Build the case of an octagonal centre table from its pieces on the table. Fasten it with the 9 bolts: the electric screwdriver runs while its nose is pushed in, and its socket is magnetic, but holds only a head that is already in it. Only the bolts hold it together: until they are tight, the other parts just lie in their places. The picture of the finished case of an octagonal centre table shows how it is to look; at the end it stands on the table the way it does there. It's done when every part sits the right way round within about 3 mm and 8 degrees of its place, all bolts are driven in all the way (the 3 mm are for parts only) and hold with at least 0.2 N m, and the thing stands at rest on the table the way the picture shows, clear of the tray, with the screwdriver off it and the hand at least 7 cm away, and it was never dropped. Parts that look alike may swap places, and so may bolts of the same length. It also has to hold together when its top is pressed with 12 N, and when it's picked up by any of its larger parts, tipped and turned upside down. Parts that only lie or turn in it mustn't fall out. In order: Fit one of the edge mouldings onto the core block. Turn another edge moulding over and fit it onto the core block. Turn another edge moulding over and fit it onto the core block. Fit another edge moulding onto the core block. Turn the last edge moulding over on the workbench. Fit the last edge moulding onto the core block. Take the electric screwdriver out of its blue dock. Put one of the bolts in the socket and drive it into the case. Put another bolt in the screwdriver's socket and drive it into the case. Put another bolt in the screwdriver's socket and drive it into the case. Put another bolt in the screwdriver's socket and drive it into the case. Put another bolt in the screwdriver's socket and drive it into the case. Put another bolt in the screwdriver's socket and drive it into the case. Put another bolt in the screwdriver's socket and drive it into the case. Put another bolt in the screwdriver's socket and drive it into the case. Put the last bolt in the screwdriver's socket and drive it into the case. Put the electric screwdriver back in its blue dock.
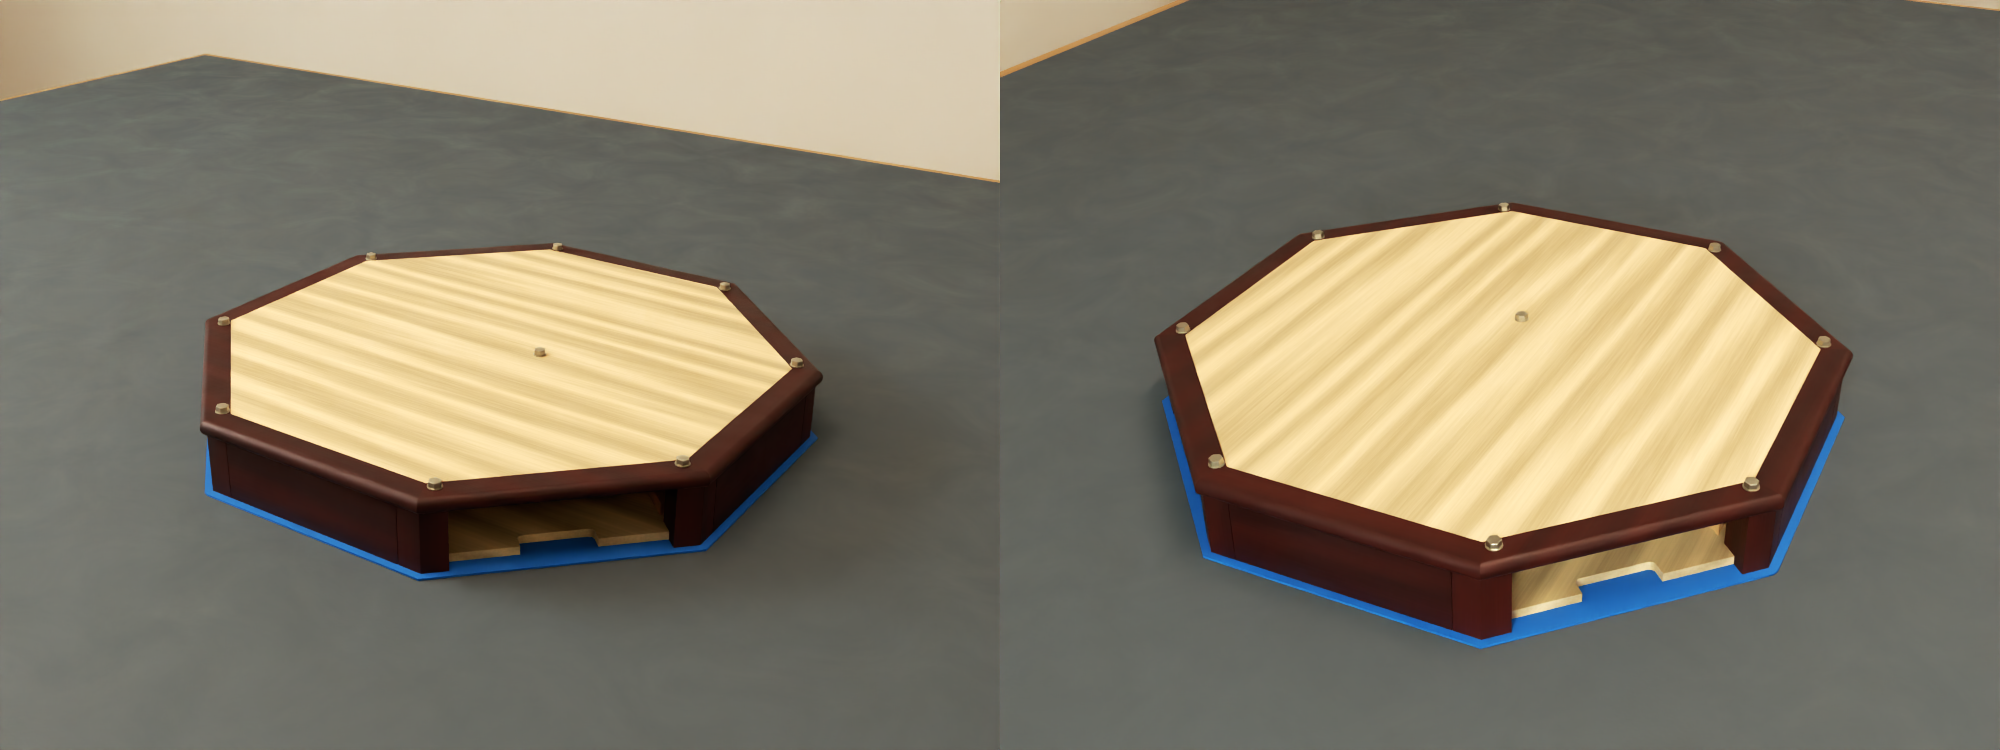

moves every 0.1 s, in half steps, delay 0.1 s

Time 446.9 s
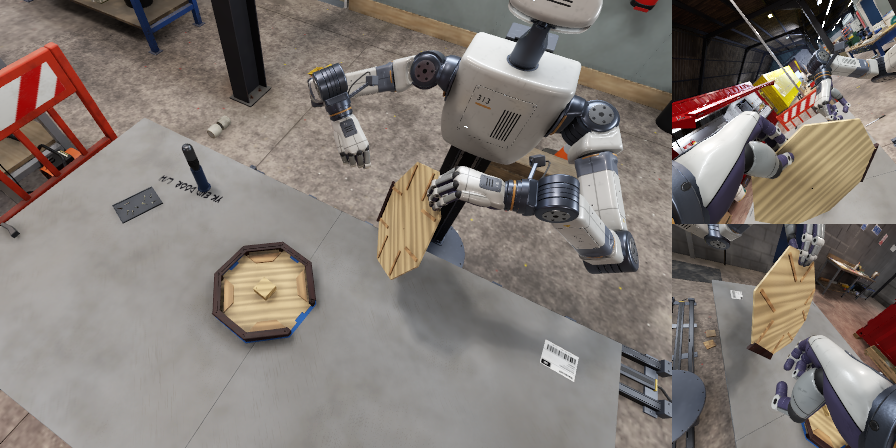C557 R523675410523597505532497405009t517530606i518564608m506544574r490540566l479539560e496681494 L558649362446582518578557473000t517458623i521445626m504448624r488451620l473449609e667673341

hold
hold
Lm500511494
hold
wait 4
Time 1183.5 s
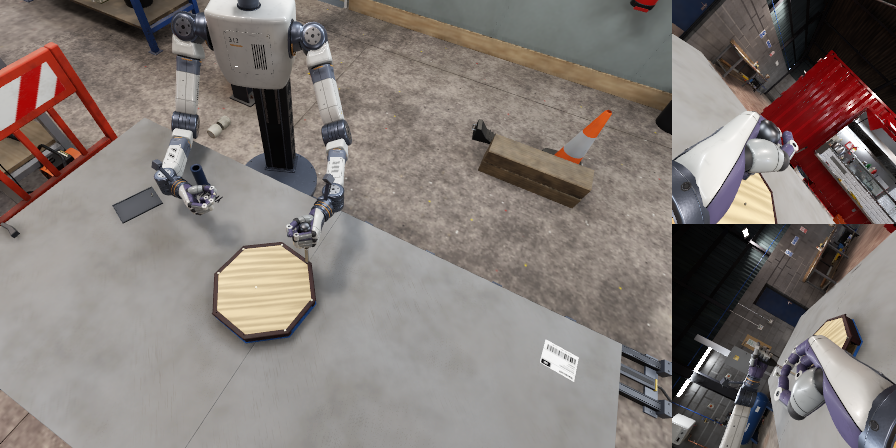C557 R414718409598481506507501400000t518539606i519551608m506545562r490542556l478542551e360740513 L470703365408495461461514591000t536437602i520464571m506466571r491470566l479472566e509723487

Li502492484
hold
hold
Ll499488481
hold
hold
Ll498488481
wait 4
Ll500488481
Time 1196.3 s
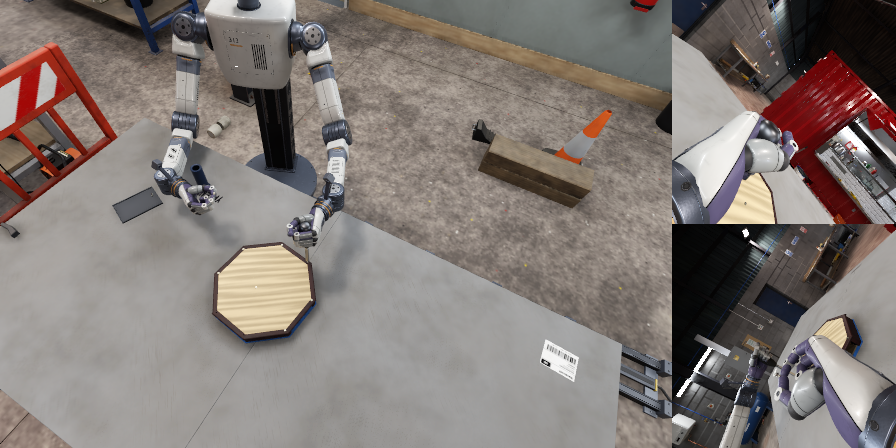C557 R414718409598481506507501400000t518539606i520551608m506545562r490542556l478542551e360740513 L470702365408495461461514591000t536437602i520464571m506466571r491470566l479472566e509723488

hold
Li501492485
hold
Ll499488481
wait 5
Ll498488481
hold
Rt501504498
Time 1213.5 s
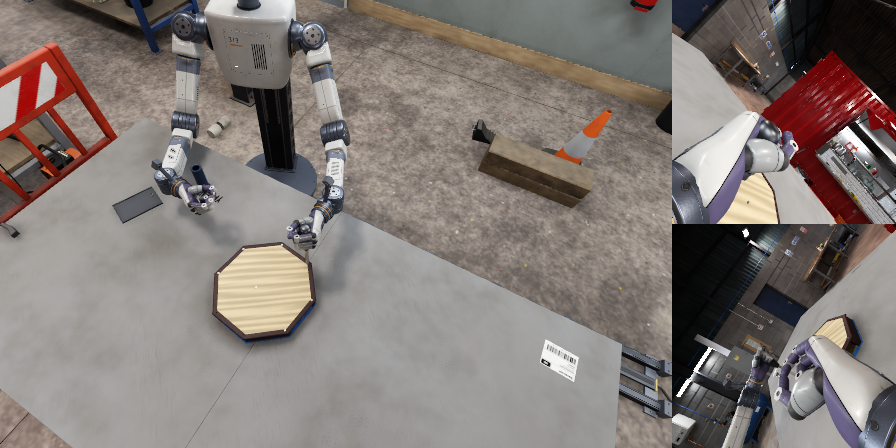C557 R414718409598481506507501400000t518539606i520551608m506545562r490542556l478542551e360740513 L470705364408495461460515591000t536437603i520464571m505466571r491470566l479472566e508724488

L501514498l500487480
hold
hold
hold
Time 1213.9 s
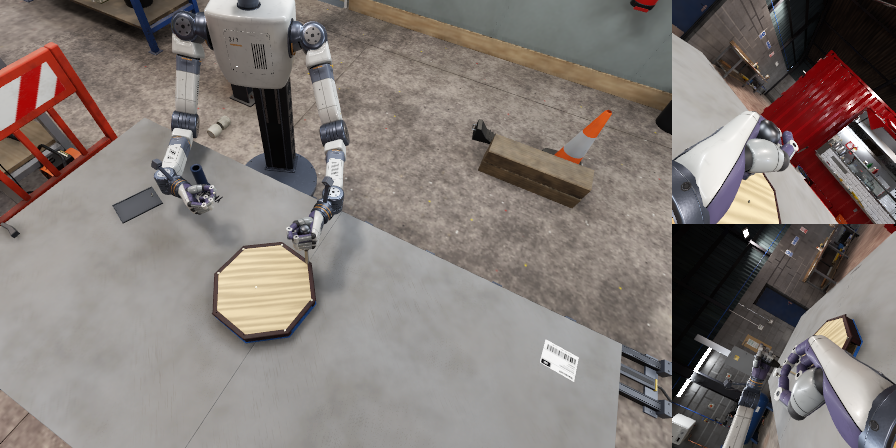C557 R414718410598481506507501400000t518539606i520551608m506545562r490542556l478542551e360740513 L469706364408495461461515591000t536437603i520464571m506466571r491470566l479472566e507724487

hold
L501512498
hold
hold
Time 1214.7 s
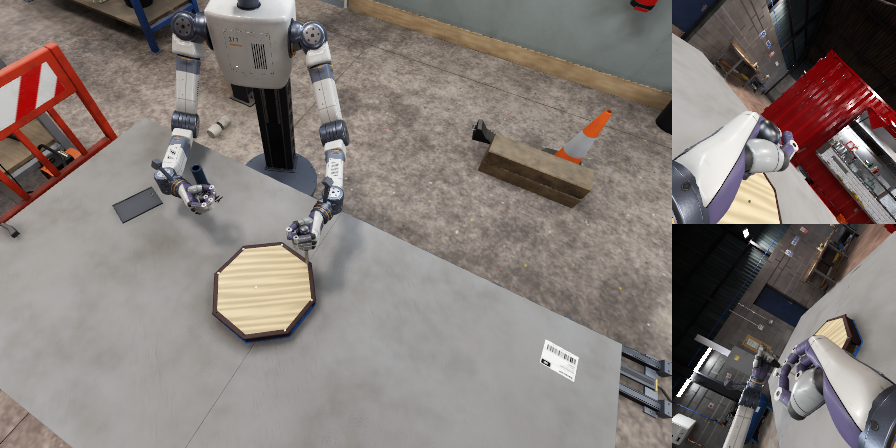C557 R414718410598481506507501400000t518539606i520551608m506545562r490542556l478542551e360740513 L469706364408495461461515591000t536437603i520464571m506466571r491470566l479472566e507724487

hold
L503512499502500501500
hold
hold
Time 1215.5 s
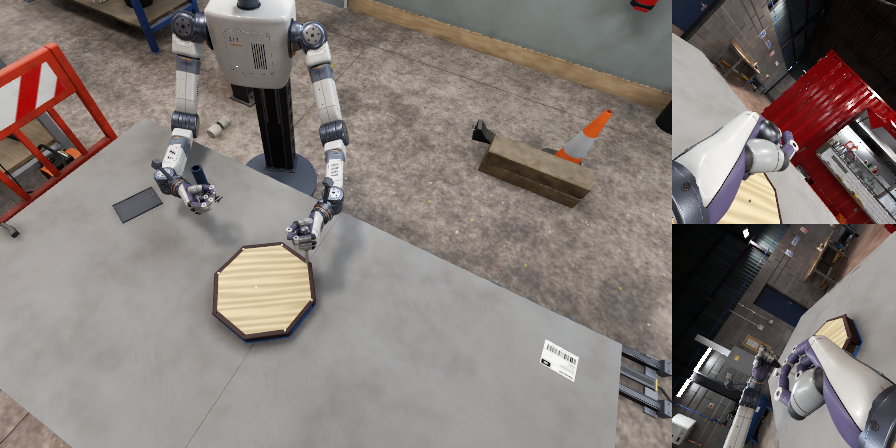C557 R414718410598481506507501400000t518539606i520551608m506545562r490542556l478542551e360740513 L469707364408495461461515591000t536437603i520464571m506466571r491470566l479472566e507724487

Ll499488480
hold
hold
L501512498
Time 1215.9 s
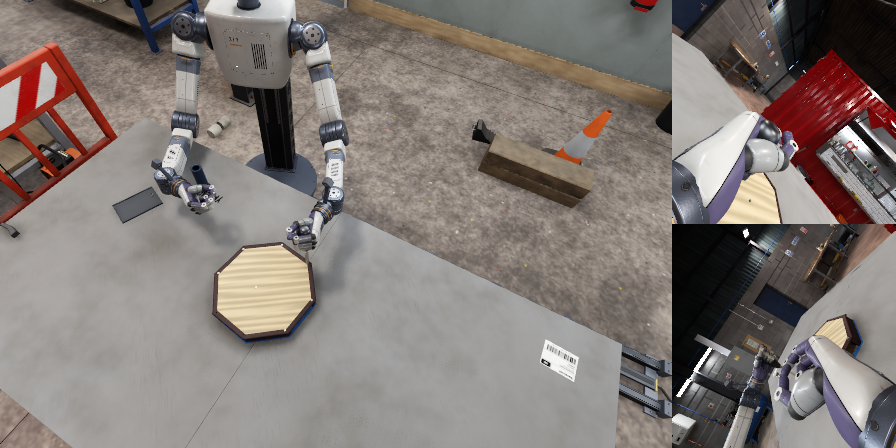C557 R414718410598481506507501400000t518539606i520551608m506545562r490542556l478542551e360740513 L469707364408495461461515591000t536437603i520464571m506466571r491470566l479472566e507724487

Ll500487480
L501512498
L503512499r498488489
L503512499l499488480
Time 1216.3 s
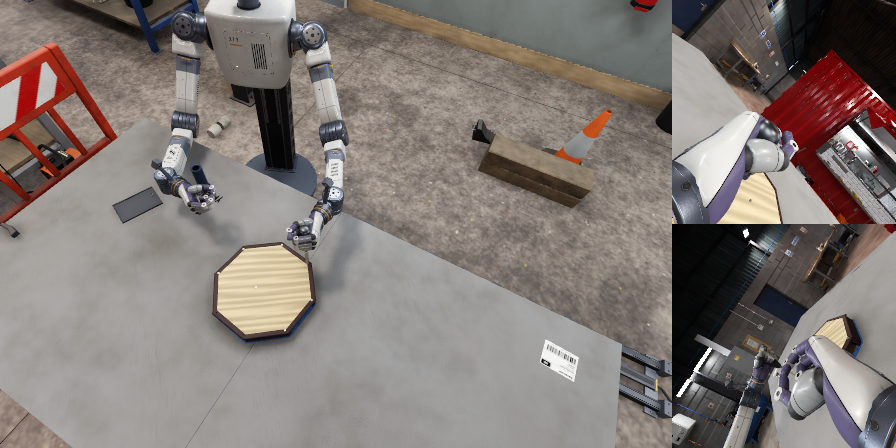C557 R414718410598481506507501400000t518539606i520551608m506545562r490542556l478542551e360740513 L469707364408495461461515591000t536437603i520464571m506466571r491470566l479472566e506724487

hold
hold
hold
Ll499488481
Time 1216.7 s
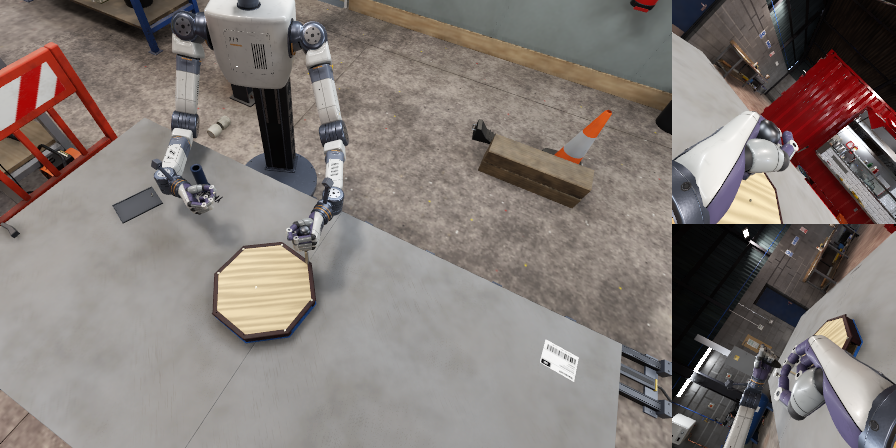C557 R414718410598481506507501400000t518539606i520551608m506545562r490542556l478542551e360740513 L469707364408495461461515591000t536437603i520464571m506466571r491470566l479472566e506724487

hold
hold
hold
Ll498488481
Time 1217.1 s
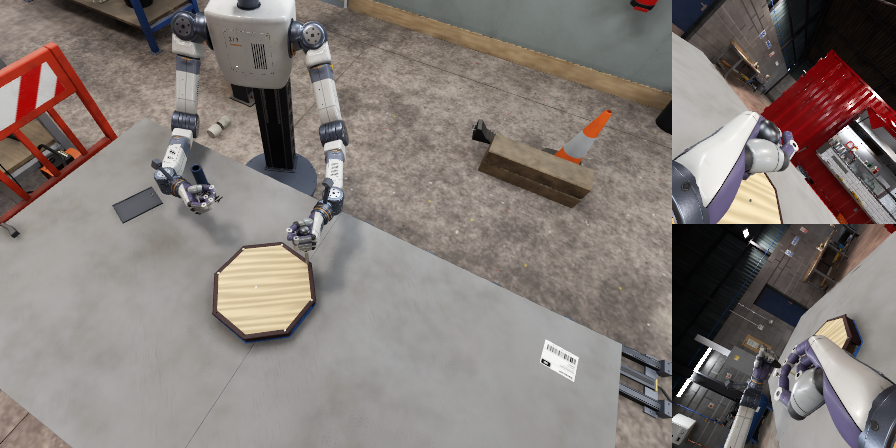C557 R414718410598481506507501400000t518539606i520551608m506545562r490542556l478542551e360740513 L469707364408495461461515591000t536437603i520464571m506466571r491470566l479472566e506724487

hold
hold
hold
hold
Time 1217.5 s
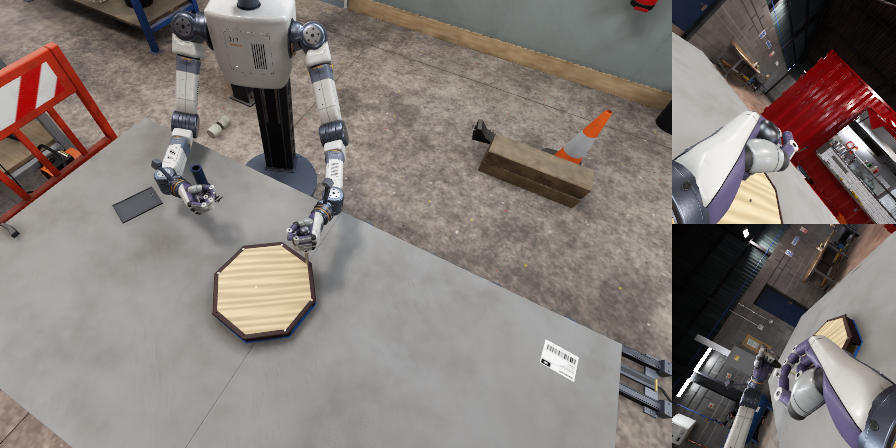C557 R414718410598481506507501400000t518539606i520551608m506545562r490542556l478542551e360740513 L469707364408495461461515591000t536437603i520464571m506466571r491470566l479472566e506724487

Ll499488481
hold
hold
Li502492484
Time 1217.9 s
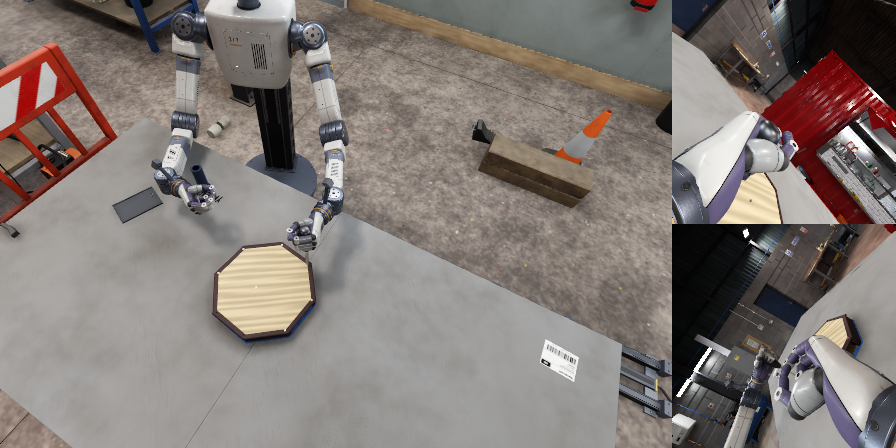C557 R414718410598481506507501400000t518539606i520551608m506545562r490542556l478542551e360740513 L469707364408495461460515591000t536437603i520464571m506466571r491470566l479472566e506724487

hold
Rt501504498
Ll500487480
hold
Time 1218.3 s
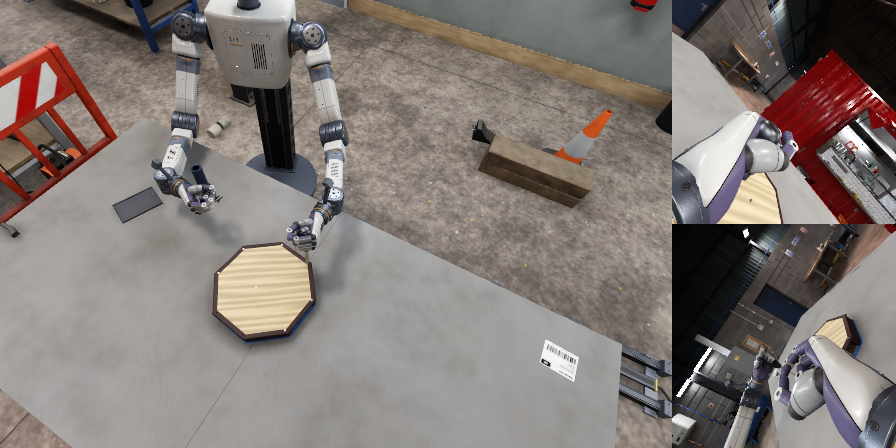C557 R414718410598481506507501400000t518539606i520551608m506545562r490542556l478542551e360740513 L469707364408495461461515591000t536437603i520464571m506466571r491470566l479472566e506724487

Ll499488480
hold
hold
Lr499488489
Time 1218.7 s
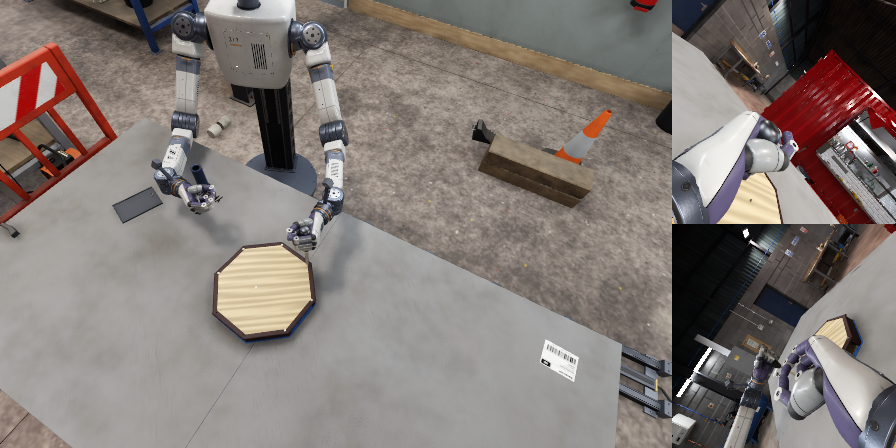C557 R414718410598481506507501400000t518539606i520551608m506545562r490542556l478542551e360740513 L469707364408495461461515591000t536437603i520464571m506466571r491470566l479472566e506724487

hold
hold
Li501492485
hold
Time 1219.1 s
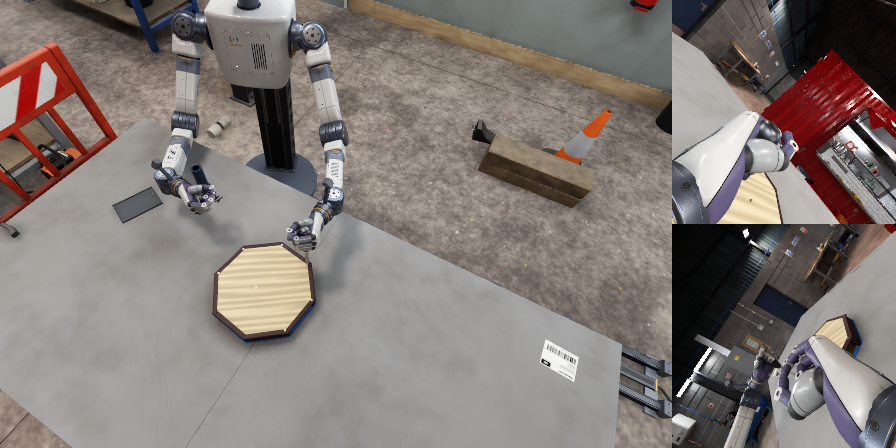C557 R414718410598481506507501400000t518539606i520551608m506545562r490542556l478542551e360740513 L469707364408495461461515591000t536437603i520464571m506466571r491470566l479472566e506724487

hold
hold
hold
hold
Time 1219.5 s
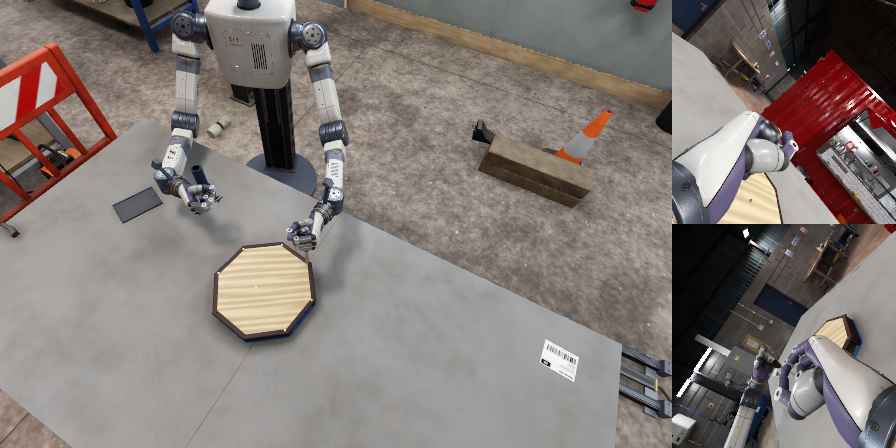C557 R414718410598481506507501400000t518539606i520551608m506545562r490542556l478542551e360740513 L469707364408495461461515591000t536437603i520464571m506466571r491470566l479472566e506724487

hold
hold
Lm499489485
hold
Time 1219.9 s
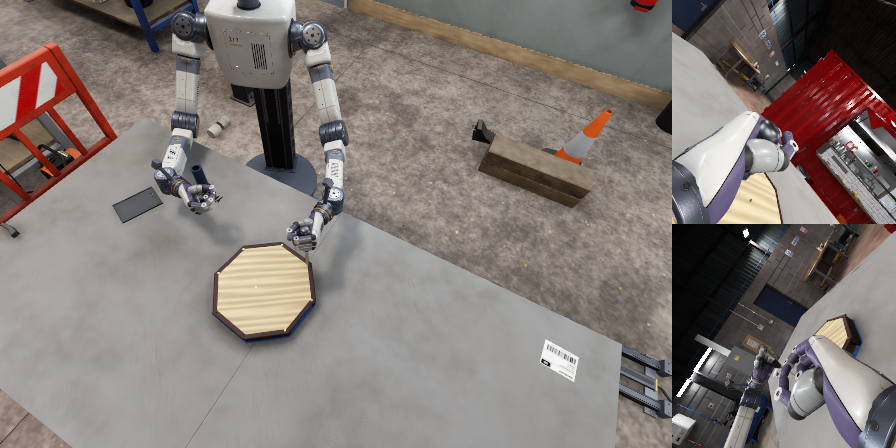C557 R414718410598481506507501400000t518539606i520551608m506545562r490542556l478542551e360740513 L469707364408495461461515591000t536437603i520464571m506466571r491470566l479472566e506724487

hold
hold
hold
Lr498489489
Lm500489485
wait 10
Li501492484
hold
hold
hold
hold
hold
hold
Lr499488489
hold
hold
hold
hold
hold
hold
hold
Ll498488481
Lr498488489
hold
hold
hold
Ll499488480
hold
hold
L501500498
L501486498
L502468501
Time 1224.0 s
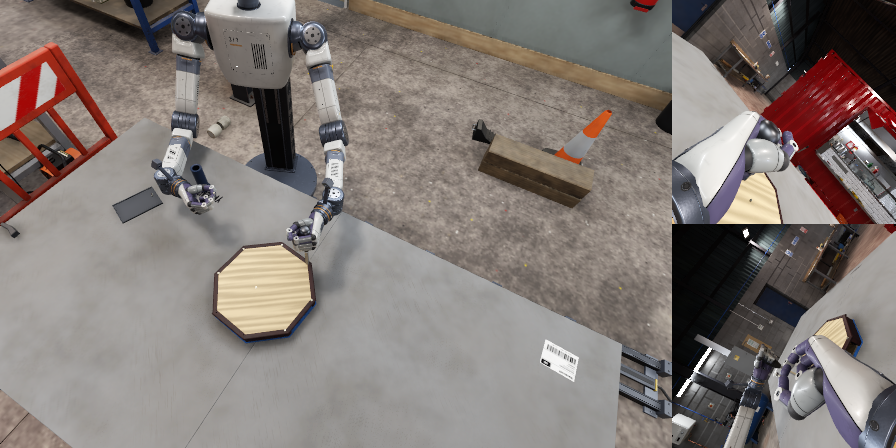C557 R414718410598481506507501400000t518539606i520551608m506545562r490542556l478542551e360740513 L469707364408495461461515591000t536437603i520464571m505466571r491470566l479472566e507724487

L501448503
L498438503
L499452502l500487481
L501474498r499488490
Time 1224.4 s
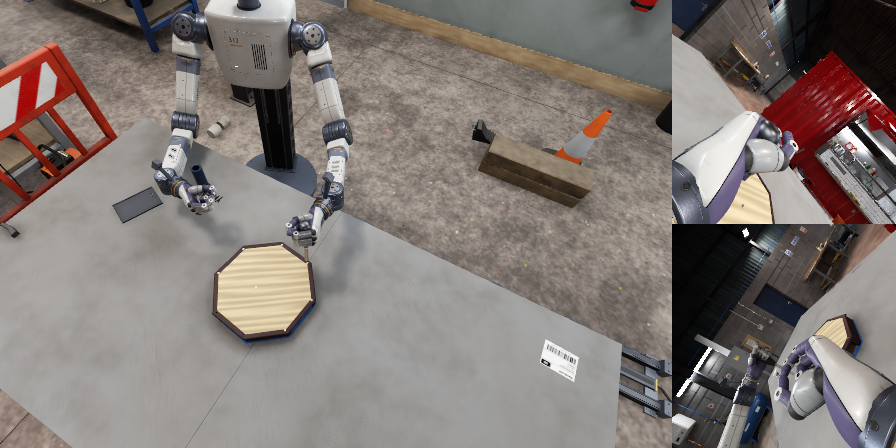C557 R414718409598481506507501400000t518539606i520551608m506545562r490542556l478542551e360740513 L469699364408494461460514591000t536437603i520464571m505466571r491470566l479472566e510722487

hold
L500496500
Li502492485
hold
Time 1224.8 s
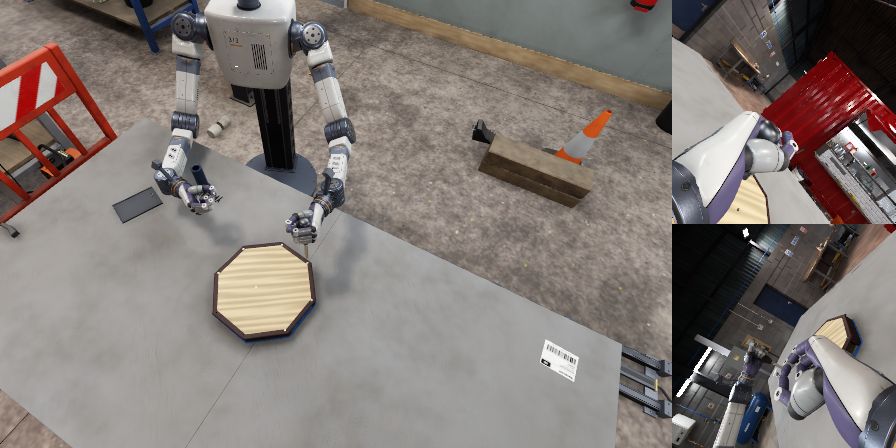C557 R414718409598481506507501400000t518539606i520551608m506545562r490542556l478542551e360740513 L469696364408495461460514591000t536437603i520464571m505466571r491470566l479472566e512720486

hold
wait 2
Ll499488480
B501501498
B502504492
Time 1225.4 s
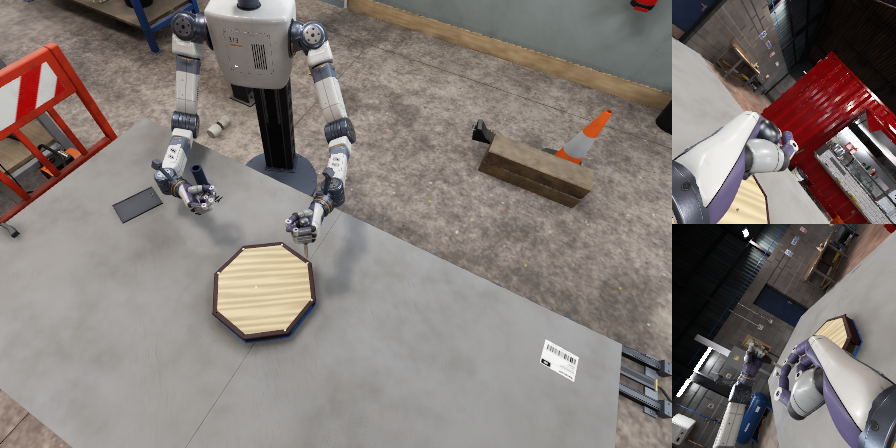C557 R414718409598481506507501400000t518539606i520551608m506545562r490542556l478542551e360740513 L469696364408495461460514591000t536437603i520464571m505466571r491470566l479472566e512720486

Lr498488489 B504510481
Ll498488481 B507517469
B510524459
Li501492485 B511530450
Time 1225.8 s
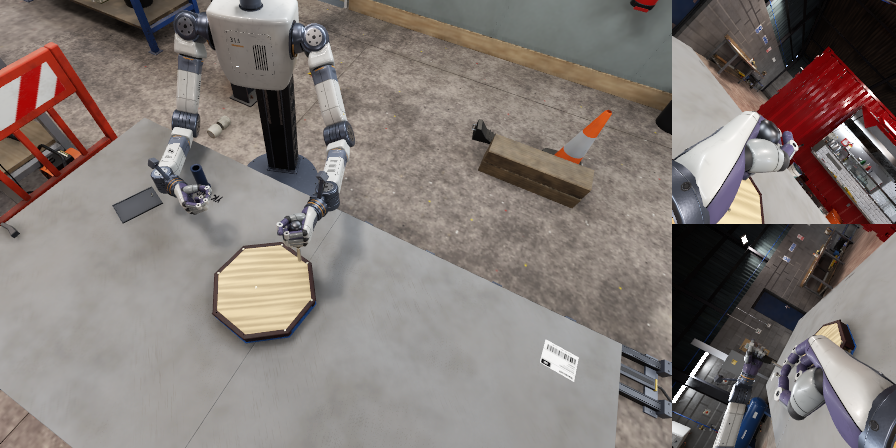C557 R409718409598481501501501400000t518539606i520551608m506545562r490542556l478542551e361740514 L462696361406495466465514593000t536437603i520464571m505466571r491470566l479472566e511720480

B512535440
B512540433
B511545428
B509549423
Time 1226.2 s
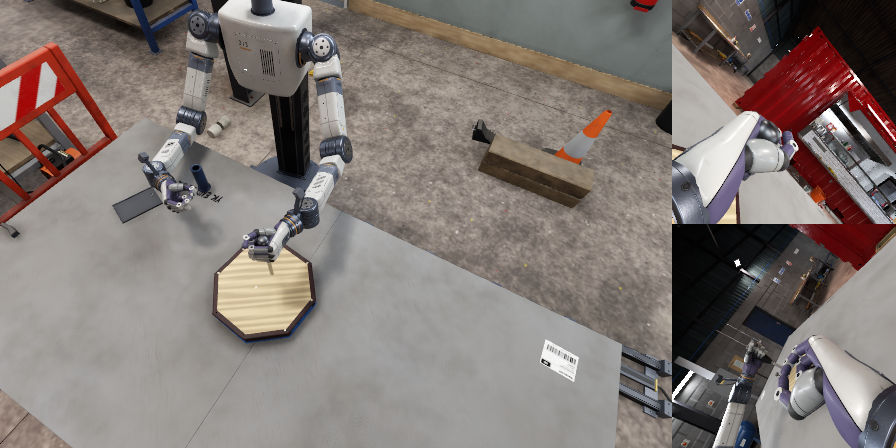C557 R396718408597481485485501401000t518539606i520551608m506545562r490542556l478542551e365740520 L439696352402494482481514597000t536437603i520464571m505466571r491470566l478472566e508720462

R503500499 Ll499487481 B506550421
B504552419
B501551421
B498549424
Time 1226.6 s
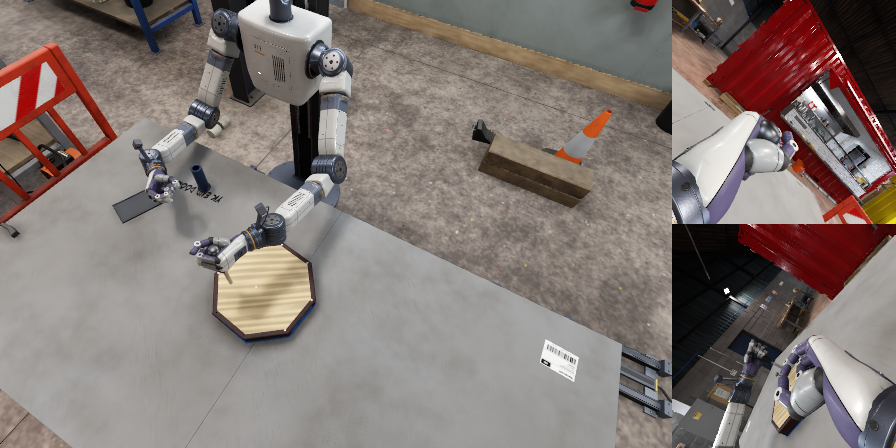C557 R380718414591481462462501408000t518539606i520551608m506545562r490542556l478542551e377740531 L409696349400494506505514599000t536437603i520464571m505466571r491470566l479472566e501720440

B495547426
Ll499488481 B493542432
Lm500489486 B492537439
B491530449
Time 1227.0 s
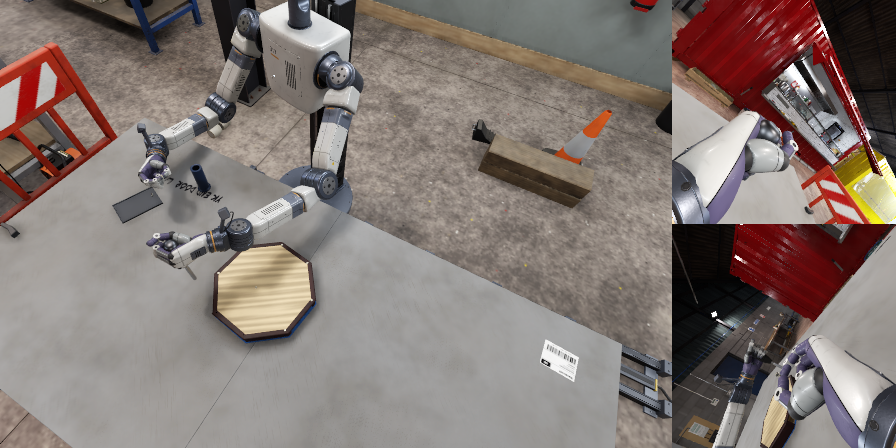C557 R369718427580481443442501418000t518539606i520551608m506545562r490542556l478542551e391740541 L383696357404494527526514595000t536437603i520464571m505466571r491470566l479472566e493720426

B492524458
Lr499488489 B494518468
B495512479
B498505490
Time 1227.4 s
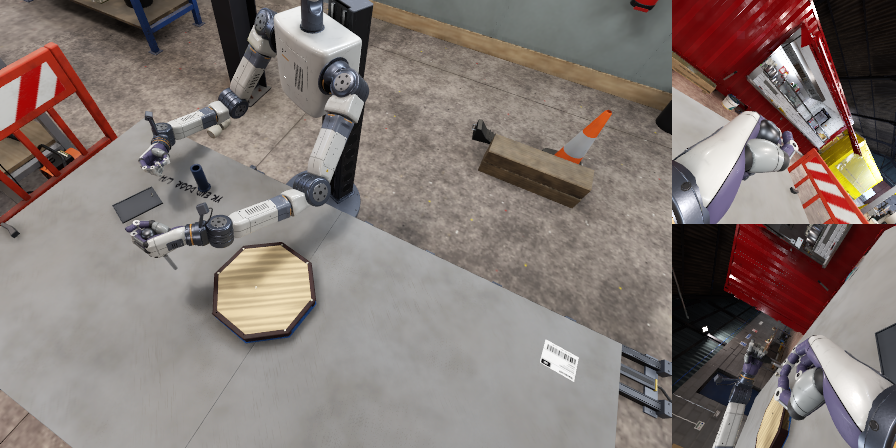C557 R365718438572481433432501426000t518539606i520551608m506545562r490542556l478542551e402740548 L370696367408494540539514591000t536437603i520464571m505466571r491470566l479472566e487720420

hold
Ll500487481
hold
hold
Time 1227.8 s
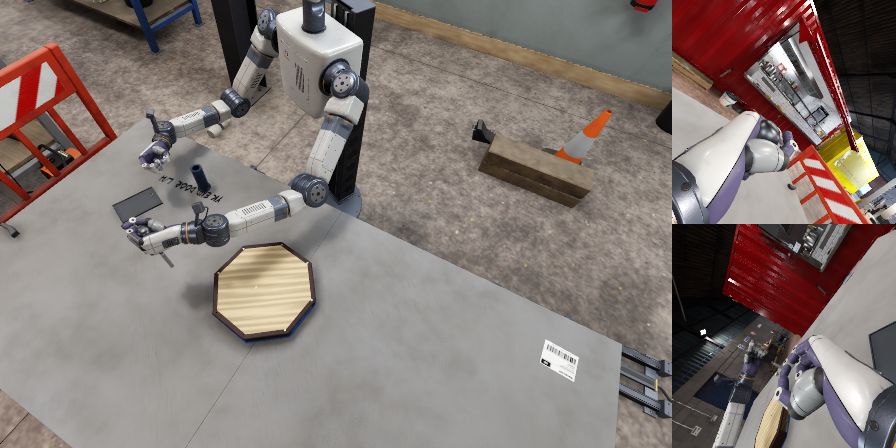C557 R364718439571481432431501428000t518539606i520551608m506545562r490542556l478542551e403740549 L368696368409495541540514591000t536437603i520464571m506466571r491470566l479472566e487720420

hold
Ll499488481
hold
hold
hold
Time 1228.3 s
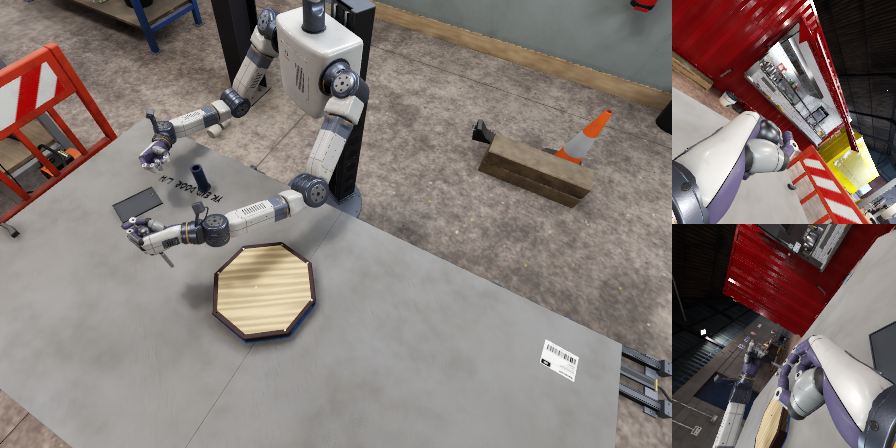C557 R364718439571481432431501428000t518539606i520551608m506545562r490542556l478542551e403740549 L368696368409495541540514591000t536437603i520464571m506466571r491470566l479472566e487720420

hold
hold
Ll498488481
hold
Lr498488489
hold
Rt500504498
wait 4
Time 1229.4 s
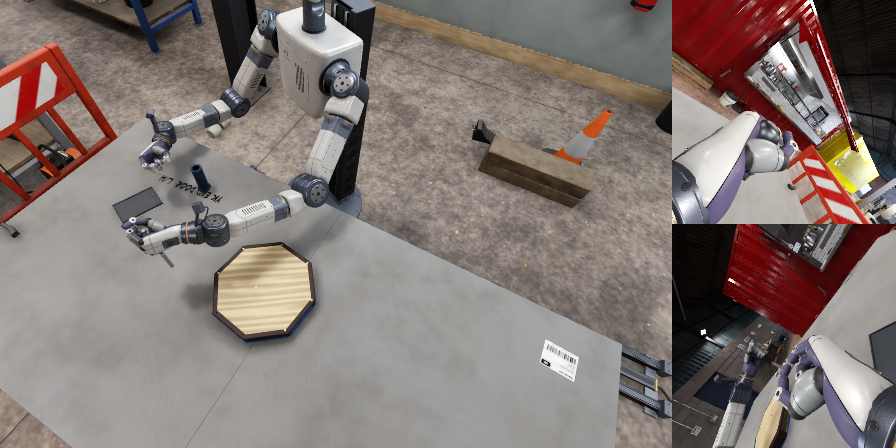C557 R364718439571481432431501428000t518539606i520551608m506545562r490542556l478542551e403740549 L368696368409495541540514591000t536437603i520464571m506466571r491470566l478472565e487720420

Ll499487481
hold
hold
hold
hold
Lm500489485
hold
hold
hold
hold
Ll499487481
hold
hold
hold
hold
hold
hold
Lr499488489
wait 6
L501488503
L499468504498502499500
L498442511498508499500
L494420524499518497500
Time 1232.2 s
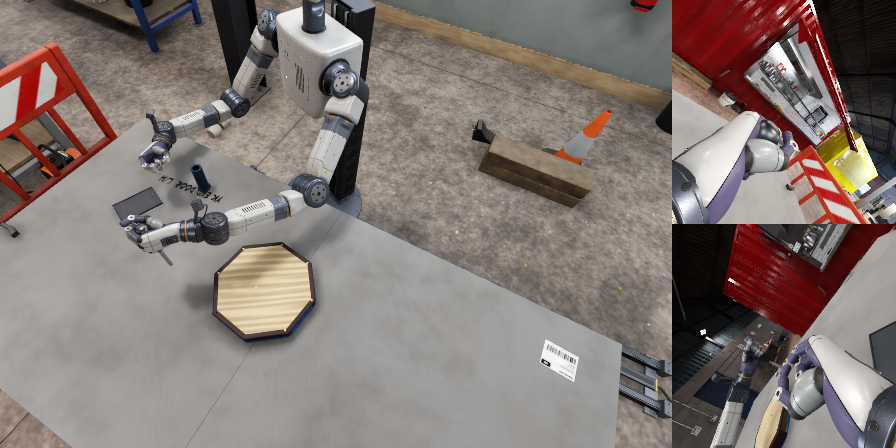C557 R364718439571481432431501428000t518539606i520551608m506545562r490542556l478542551e403740549 L368692369409494542541514590000t536437603i520464571m506466571r491470566l479472566e487720419

L493404536499524497500
L494396542498528499500
L496398546498530499500
L494402556500530500500
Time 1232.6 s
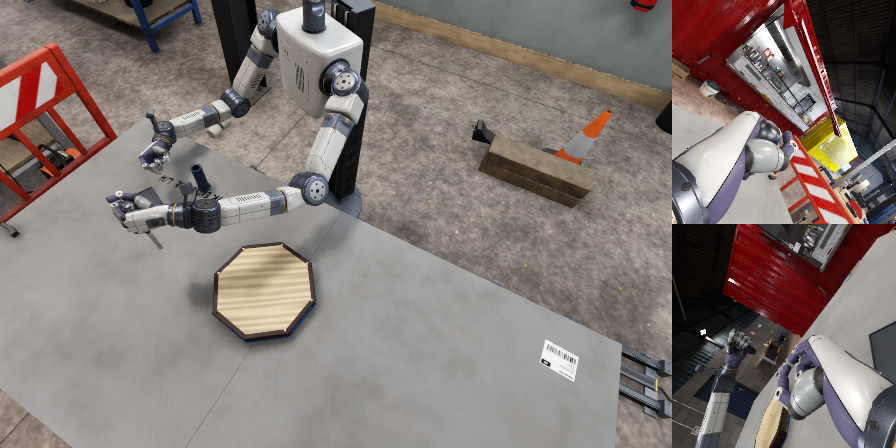C557 R364718439571481432431501428000t518539606i520551608m506545562r490542556l478542551e403740549 L367674377417495556555514582000t536437603i520464571m506466571r491470566l479472566e486711413

L491418573498532499500r498488490e484460487
L490440592498532499500m499489486
L488462602498532499500
L485474610500530500500
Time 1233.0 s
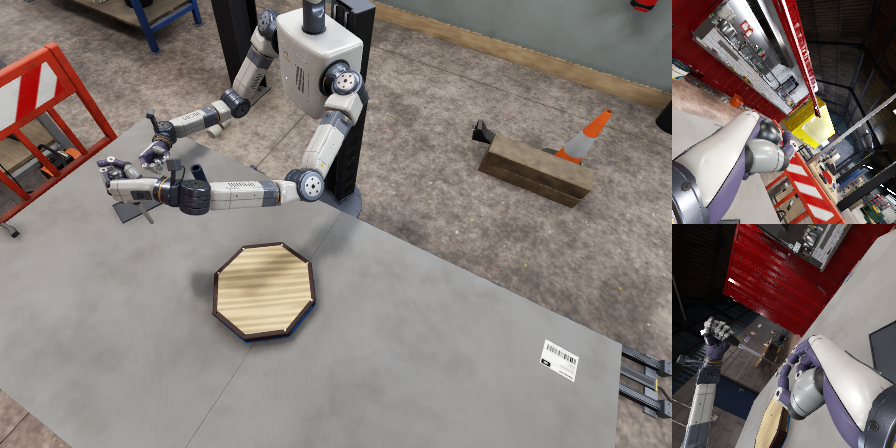C557 R364718439571481432431501428000t518539606i520551608m506545562r490542556l478542551e403740549 L366660393431495572571514569000t536437603i520464571m505466571r491470566l479472566e483703411

L483480611500530500500e478500515
L484484612498530499500
L486484613498530499500i502492484
L489482612498528499500r499488489
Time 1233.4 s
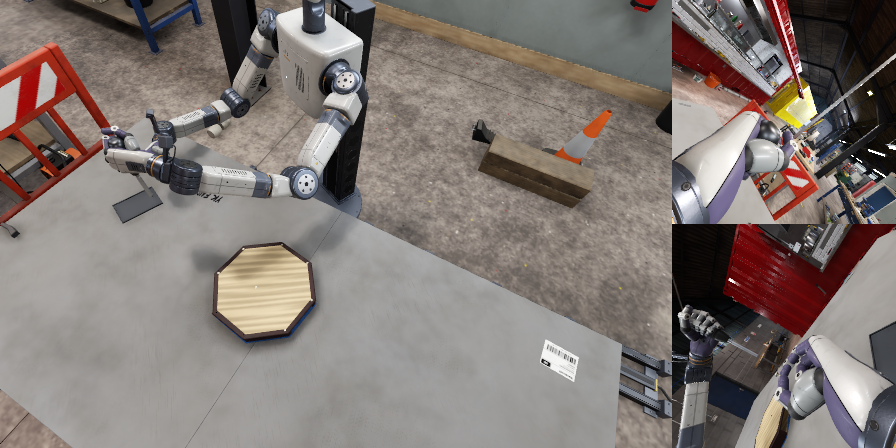C557 R364718439571481432431501428000t518539606i520551608m506545562r490542556l478542551e403740549 L363656415447494585584514553000t536437603i520464571m505466571r491470566l479472566e479704413

L487480611498530499500m500489486l499488482e469494518
L485478610498530499500
L485478610500530500500
L486480608499528502500
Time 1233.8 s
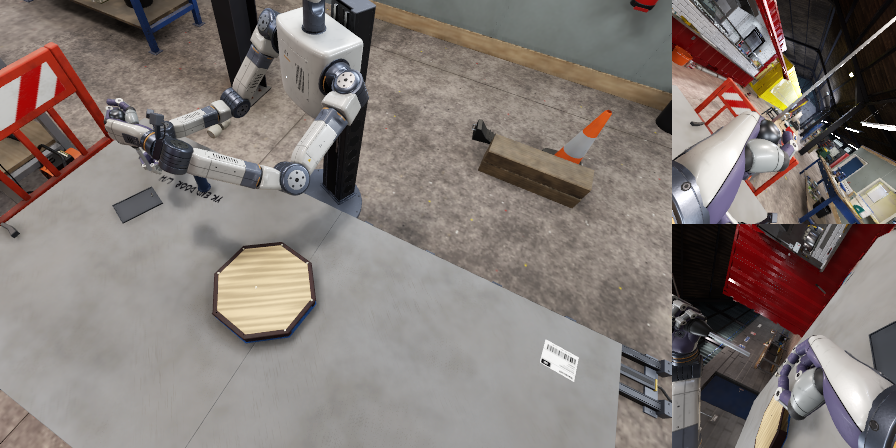C557 R364718439571481432431501428000t518539606i520551608m506545562r490542556l478542551e403740549 L361652438465494594593513535000t536437603i520464571m505466571r491470566l479472566e472703417

L488482595497524501500
L491488573498518499500e471488519
L495492547498512499500
L497496522
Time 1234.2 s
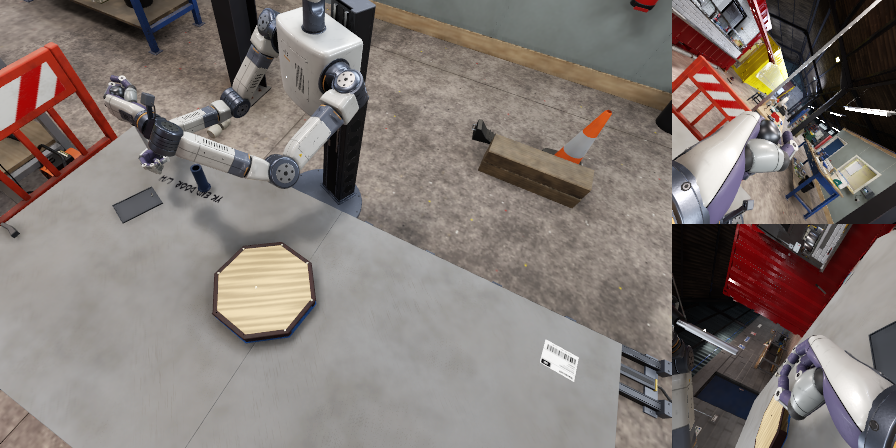C557 R364718439571481432431501428000t518539606i520551608m506545562r490542556l478542551e403740549 L360650456480494598597513521000t536437603i520464571m505466571r491470566l479472566e464702423

Li501492485
hold
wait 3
L502498501499500502500
hold
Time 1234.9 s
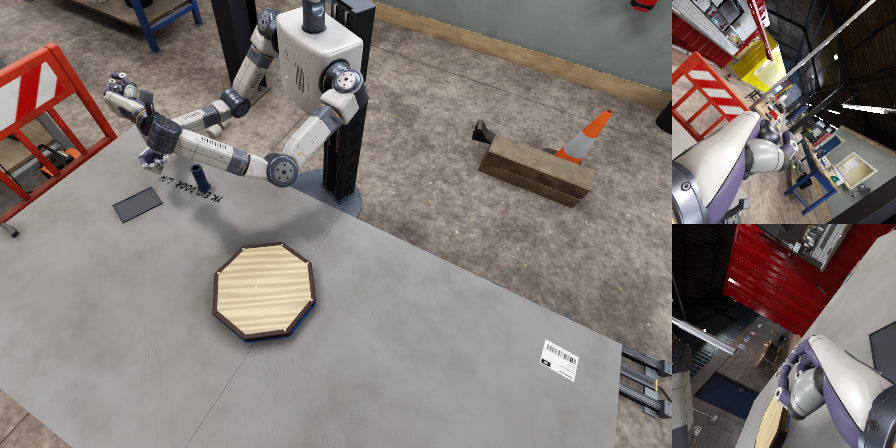C557 R364718439571481432431501428000t518539606i520551608m506545562r490542556l478542551e403740549 L360649457481494598597514520000t536437603i520464571m505466571r491470566l479472566e463701423

hold
hold
hold
Lr498488489
Ll498488482
Lm500489485
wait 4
Ll499488481
Ri500496498
hold
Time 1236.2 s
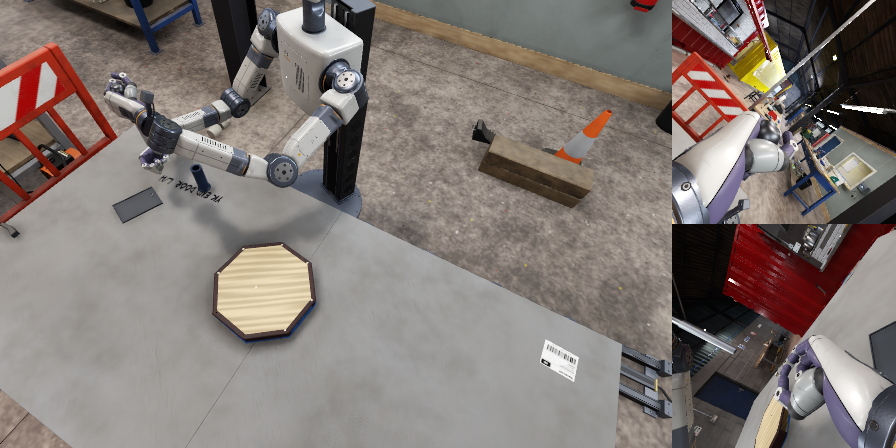C557 R364718439571481432431501428000t518539606i520551608m506545562r490542556l478542551e403740549 L360649457481494598597514520000t536437603i520464571m505466571r491470566l478472565e463702424

hold
hold
hold
Ll500487481
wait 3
Lr499488489l499488481
hold
Ri501496498
hold
hold
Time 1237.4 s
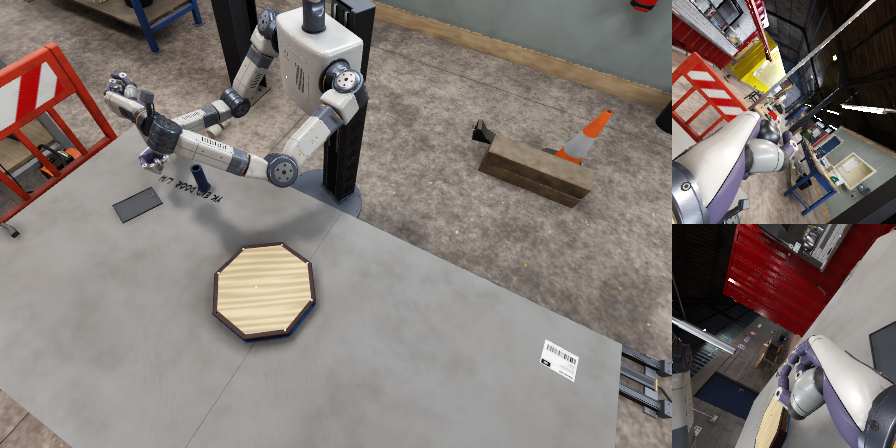C557 R364718439571481432431501428000t518539606i519551608m506545562r490542556l478542551e403740549 L360649457481494598597514520000t536437603i520464571m505466571r491470566l479471566e463702424

Lm500489486
hold
hold
hold
hold
Ll498488481
hold
hold
hold
hold
hold
Ll499488481
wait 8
Ll500487481
hold
Lr498488490
hold
Ll499488481
hold
R500500500500504500500 L500504500
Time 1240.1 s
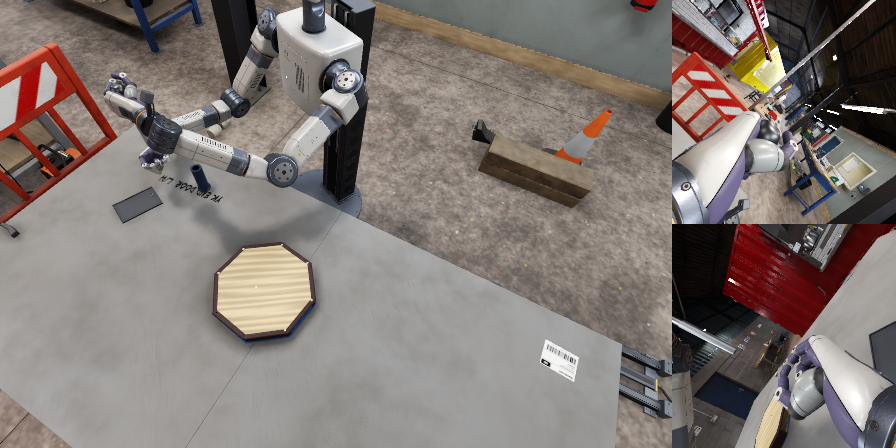C557 R364718439571481432431501428000t518539606i520551608m506545562r490542556l478542551e403740549 L360649457481494598597514520000t536437603i520464571m506466571r491470566l479471566e463702424

R502500501498516499500e511512519 L498522499498492499500
R503500502497526498500e520520532 L496542499498482499500r498488489
R505500503497532498500 L493562500497474501500
R503500502496530499500e524522525 L493568500497472501500
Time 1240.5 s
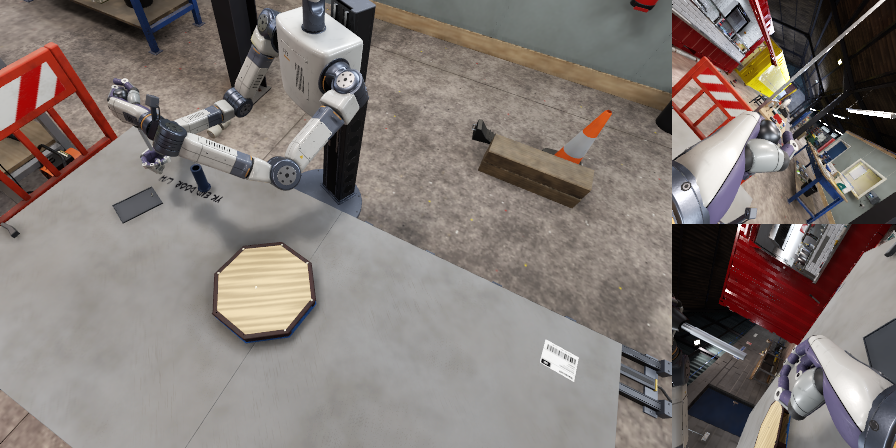C557 R364718439562479425423500436000t518539606i520551608m506545562r490542556l478542551e405742552 L359655457474494596595514527000t536437603i520464571m506466571r491470566l479471566e465705423

R502500501497520501500 L494560498498476499500
L497540498498484499500r499488489l498488481e526520493
L497518501500492500500
hold
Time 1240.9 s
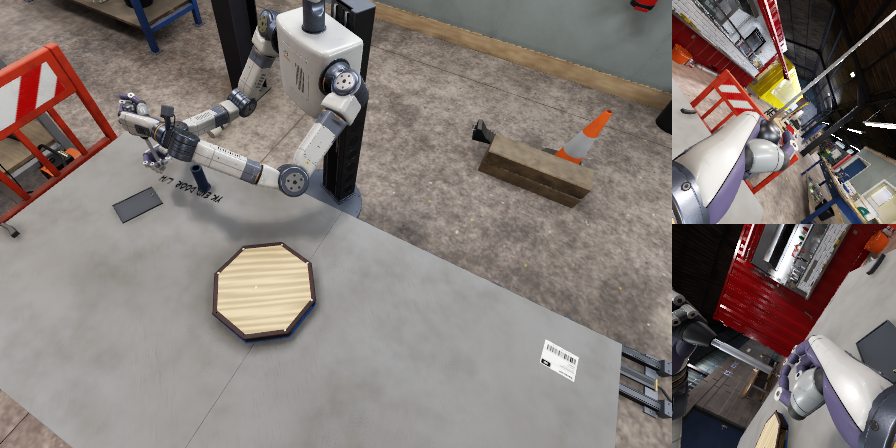C557 R364718439553479418416499446000t518539606i520551608m506545562r490542556l478542551e408745556 L357666456460495592590514540000t536437603i520464571m506466571r491470566l479472565e472712423

hold
hold
Ll499488481
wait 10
Ll500488481
hold
hold
hold
Lm499489485
hold
Ll499488481
hold
Rt501505498
hold
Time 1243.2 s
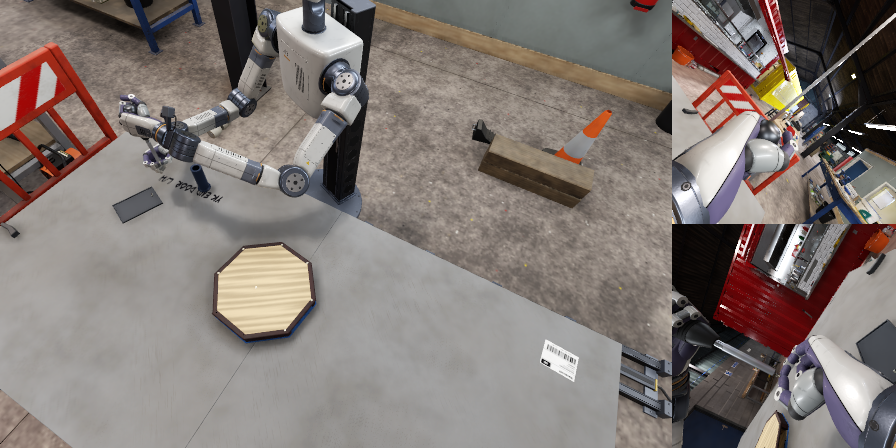C557 R364718439553478418416500445000t518539606i520551608m506545562r490542556l478542551e408745556 L357666456460494591590514541000t536437603i520464571m505466571r491470566l479471565e472713423

hold
Lm500489485
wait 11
Ll498488481
hold
hold
hold
hold
Lm500489486l499488481
hold
hold
hold
hold
hold
hold
hold
hold
Ll500488481
hold
hold
R500496500
R499494502
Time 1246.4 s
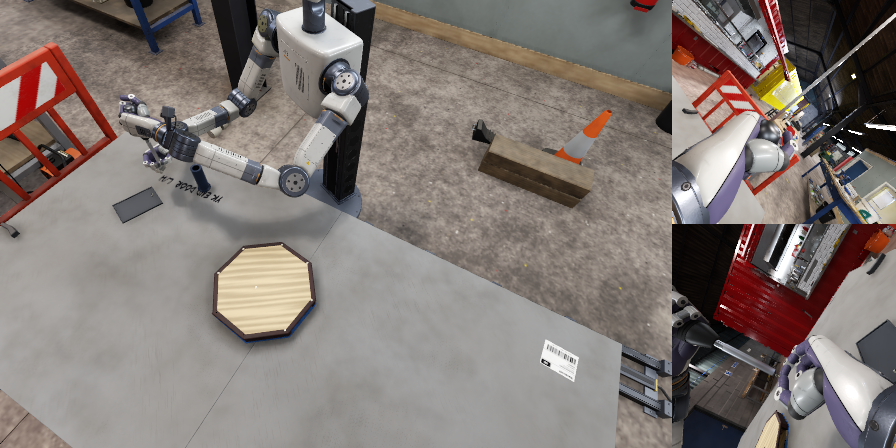C557 R364718439553478418416500445000t518539606i520551608m506545562r490542556l478542551e408745556 L357666456460494591590514541000t536437603i520464571m505466571r491470566l479471565e472713423

R497492501500498500500
hold
R500496500 Ll499488481
R501498498 L500500500498500499500
